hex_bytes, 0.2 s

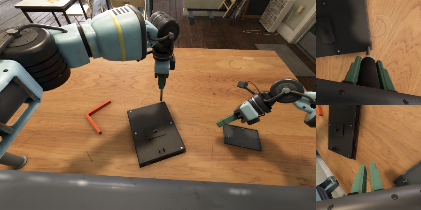R 240 452 245, -62 78 -7, 60 54 59, 9. L 15 387 397, 0 100 0, 5 0 100, 31. Base. Head 3 54. Camera 556, 0 81 59, 100 0 0

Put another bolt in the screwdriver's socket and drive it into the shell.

76886F7C7643749A81E98800800800800800800FE6800800800800800
